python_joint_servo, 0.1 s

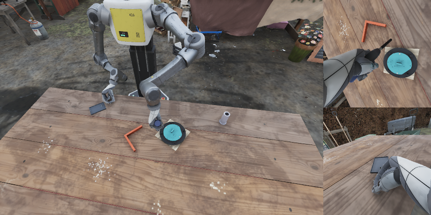R joints -3 21 -54 110 -44 -76 138, 481 -124 10, 61 35 -71, 49 -87 -1, 0, tips 19 44 122, 20 57 123, 7 48 68, -11 47 60. L joints 73 53 -84 87 69 -72 -23, 723 348 173, 6 73 -68, -33 66 68, 0, tips 24 -80 122, 25 -83 101, 6 -52 84, -12 -40 78. Torso joints 759. Base. Camera 1152 409 870, -62 -12 -78, -16 99 -2
right.servo_j([-0.056, 0.362, -0.937, 1.914, -0.772, -1.332, 2.414])
right.gripper.move(0.000)
right.move_thumb(0.019, 0.044, 0.122)
right.move_index(0.020, 0.057, 0.123)
right.move_middle(0.007, 0.048, 0.068)
right.move_ring(-0.011, 0.047, 0.060)
left.servo_j([1.280, 0.928, -1.467, 1.523, 1.205, -1.255, -0.406])
left.gripper.move(0.000)
left.move_thumb(0.024, -0.080, 0.122)
left.move_index(0.025, -0.083, 0.101)
left.move_middle(0.006, -0.052, 0.084)
left.move_ring(-0.012, -0.040, 0.078)
torso.move(0.759)
base.move(0.000, 0.000, 0.000)

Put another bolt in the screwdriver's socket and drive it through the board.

right.servo_j([-0.057, 0.363, -0.937, 1.913, -0.770, -1.326, 2.416])
right.move_thumb(0.019, 0.051, 0.120)
right.move_index(0.020, 0.052, 0.121)
right.move_ring(-0.011, 0.046, 0.060)
left.servo_j([1.291, 0.856, -1.456, 1.523, 1.255, -1.333, -0.328])
left.move_thumb(0.028, -0.096, 0.109)
left.move_index(0.025, -0.077, 0.099)
left.move_middle(0.006, -0.051, 0.080)
left.move_ring(-0.013, -0.042, 0.073)
